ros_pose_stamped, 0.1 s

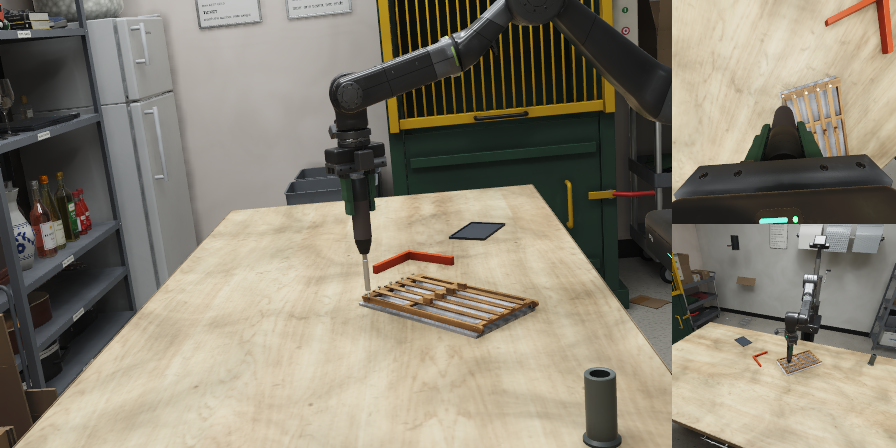R 743 8 965, 0 2 -100, -84 -55 -1, 36. Base. Camera 612 1558 1312, 11 -97 -24, -99 -9 -11
pose: {position: {x: 0.7429, y: 0.0078, z: 0.9652}, orientation: {x: -0.880, y: 0.475, z: 0.003, w: 0.009}}
gripper: {position: 0.0363}
base: {forward: 0.0000, left: 0.0000, turn_left: 0.000}

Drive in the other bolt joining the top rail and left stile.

pose: {position: {x: 0.7429, y: 0.0079, z: 0.9644}, orientation: {x: -0.880, y: 0.475, z: 0.003, w: 0.009}}
gripper: {position: 0.0264}
base: {forward: 0.0000, left: 0.0003, turn_left: 0.000}
